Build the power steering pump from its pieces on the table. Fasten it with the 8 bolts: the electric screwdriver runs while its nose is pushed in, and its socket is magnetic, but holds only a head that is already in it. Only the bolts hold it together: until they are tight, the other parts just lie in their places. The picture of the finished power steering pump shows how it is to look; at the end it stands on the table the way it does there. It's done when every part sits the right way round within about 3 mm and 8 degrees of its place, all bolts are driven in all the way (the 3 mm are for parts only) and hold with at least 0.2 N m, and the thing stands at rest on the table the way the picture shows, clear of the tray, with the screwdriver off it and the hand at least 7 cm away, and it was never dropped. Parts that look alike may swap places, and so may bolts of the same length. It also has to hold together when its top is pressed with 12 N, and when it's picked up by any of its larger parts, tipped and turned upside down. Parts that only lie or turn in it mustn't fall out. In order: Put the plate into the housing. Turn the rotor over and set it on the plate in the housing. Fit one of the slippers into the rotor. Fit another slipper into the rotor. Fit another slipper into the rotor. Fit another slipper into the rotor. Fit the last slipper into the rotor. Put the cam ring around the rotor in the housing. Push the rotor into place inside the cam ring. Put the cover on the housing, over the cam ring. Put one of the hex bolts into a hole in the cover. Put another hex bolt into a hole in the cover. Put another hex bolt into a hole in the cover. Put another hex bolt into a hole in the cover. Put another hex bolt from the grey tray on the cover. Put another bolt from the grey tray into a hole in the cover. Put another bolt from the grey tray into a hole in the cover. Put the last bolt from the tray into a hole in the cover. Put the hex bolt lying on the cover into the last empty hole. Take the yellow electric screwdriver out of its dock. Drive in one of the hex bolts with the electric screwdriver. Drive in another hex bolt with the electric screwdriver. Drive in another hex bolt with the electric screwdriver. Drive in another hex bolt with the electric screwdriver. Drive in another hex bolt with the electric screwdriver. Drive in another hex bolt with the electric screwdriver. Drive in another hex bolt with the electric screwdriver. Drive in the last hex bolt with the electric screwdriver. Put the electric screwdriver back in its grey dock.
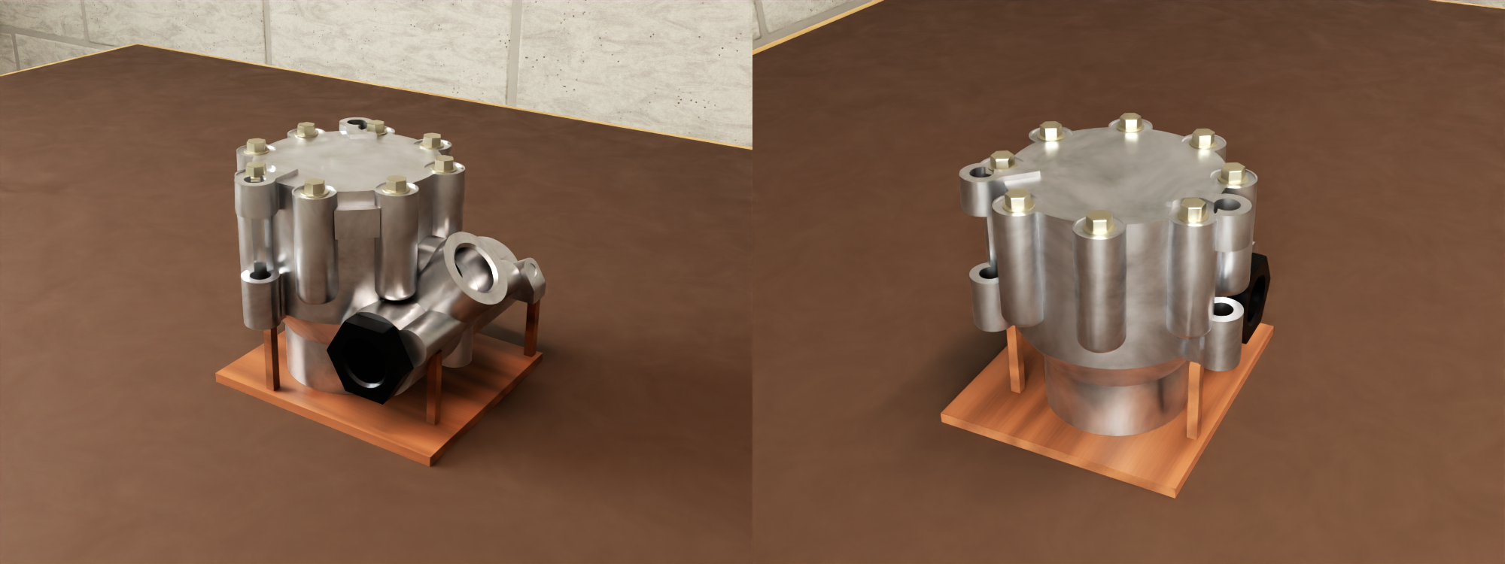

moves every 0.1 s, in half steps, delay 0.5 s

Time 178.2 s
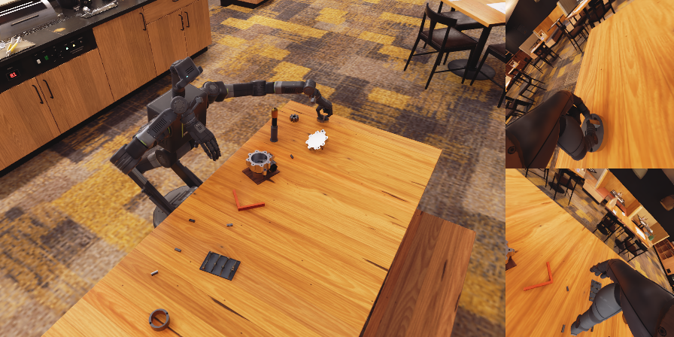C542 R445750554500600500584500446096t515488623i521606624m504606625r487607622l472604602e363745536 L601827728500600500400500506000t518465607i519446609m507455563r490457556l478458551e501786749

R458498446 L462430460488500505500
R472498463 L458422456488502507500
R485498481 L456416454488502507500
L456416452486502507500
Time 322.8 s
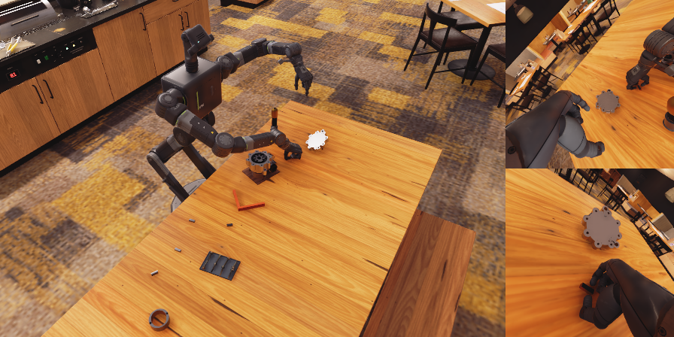C542 R549844651500600500594500534009t517529606i518564608m506543574r490541566l478539560e459780604 L561772711500600501440500580045t515494624i515412625m506456574r490460566l479461560e505745792

Rt500503500i500495500
Rt500499500i500499500
Rt501501498i501498498r500500499l500500499
Rt501504497i501496497m500500497r500500497l501500497
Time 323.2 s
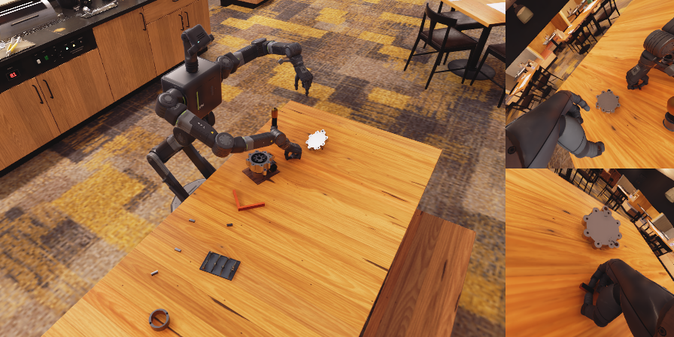C542 R549844651500600500594500534001t517534606i519557608m506543574r490541566l478539560e459780604 L561772711500600501440500580045t515494624i515412625m506456574r490460566l479461560e505745792

Rt501506497i501495497
Rm500500497r500500497l501501497
Rt500506498i501494497m500500497r500500497l501500497
Rm500500497l500500498
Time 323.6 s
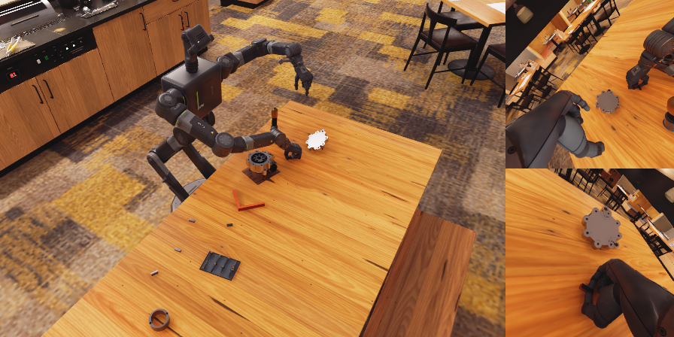C542 R549844651500600500594500534000t517534607i519555608m506543574r490541566l478539560e459780604 L561772711500600501440500580045t515494624i515412625m506456574r490460566l479461560e505745792

Rm500500497r500500497l500500498
Rm500500497l500500498
Rm500500497r500501497l500501498
Rm500500497l500501498
